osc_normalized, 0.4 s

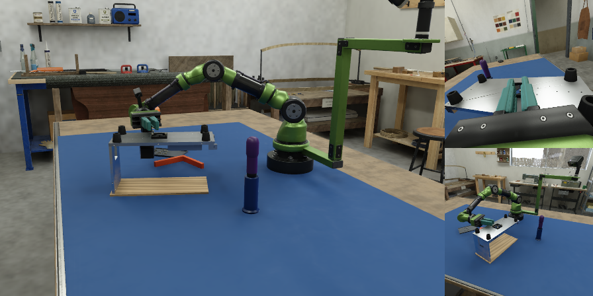R 504 -7 195, -1 100 -1, 100 1 -1, 14. Camera 768 1223 473, -36 -89 -27, -93 38 1

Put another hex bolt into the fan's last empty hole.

[-0.096, -0.223, -0.001, -0.272, -0.168, 0.103, 0.70]
